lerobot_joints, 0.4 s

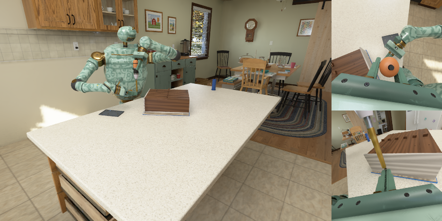R joints 60 38 -59 99 -78 54 -78, 508 -10 869, -1 95 -31, 100 1 0, 2. L joints 109 27 -69 108 120 -97 50, 505 2 1057, 25 -46 -85, -88 -48 0, 35. Torso joints 217. Base. Camera 1854 -268 1240, -88 33 -35, 35 94 0
{"right_j1.pos": 60.2, "right_j2.pos": 37.7, "right_j3.pos": -59.3, "right_j4.pos": 98.6, "right_j5.pos": -78.0, "right_j6.pos": 53.7, "right_j7.pos": -78.0, "right_grip.pos": 2, "left_j1.pos": 108.9, "left_j2.pos": 27.2, "left_j3.pos": -69.5, "left_j4.pos": 107.7, "left_j5.pos": 119.9, "left_j6.pos": -97.0, "left_j7.pos": 50.2, "left_grip.pos": 32, "t1.pos": 216.9, "forward.pos": 0.0, "left.pos": 0.0, "turn_left.pos": 0.0}

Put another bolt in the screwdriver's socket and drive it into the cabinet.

{"right_j1.pos": 60.6, "right_j2.pos": 37.9, "right_j3.pos": -59.4, "right_j4.pos": 99.6, "right_j5.pos": -78.4, "right_j6.pos": 53.3, "right_j7.pos": -76.5, "right_grip.pos": 3, "left_j1.pos": 108.9, "left_j2.pos": 27.2, "left_j3.pos": -69.4, "left_j4.pos": 107.7, "left_j5.pos": 119.9, "left_j6.pos": -97.1, "left_j7.pos": 50.3, "left_grip.pos": 0, "t1.pos": 217.0, "forward.pos": 0.0, "left.pos": -0.1, "turn_left.pos": 0.0}
